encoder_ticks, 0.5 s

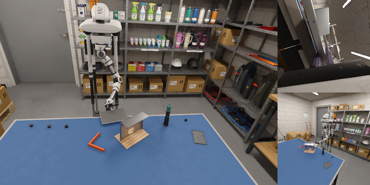R joints -88 31 115 85 103 -48 -43, 807 120 785, 93 22 29, -28 -6 96, 13. Torso joints 690. Base. Camera 2019 157 1700, -85 14 -50, 12 99 7
1049,2406,3352,3016,3220,1505,1559,13,690,0,0,2048

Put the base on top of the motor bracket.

1060,2378,3241,3114,3143,1582,1708,0,690,0,0,2048
